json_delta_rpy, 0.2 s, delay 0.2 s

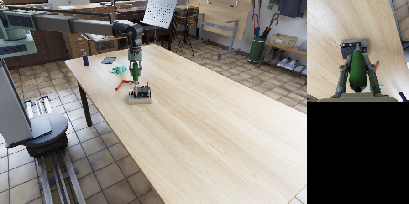R 580 -802 956, -1 1 -100, -87 49 1, 30. Base. Camera 128 -1711 1428, 44 71 -55, 85 -53 1

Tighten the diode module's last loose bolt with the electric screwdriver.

{"arm": {"position": {"x": 0.0, "y": -0.1, "z": -1.2}, "grip": 0.00}}
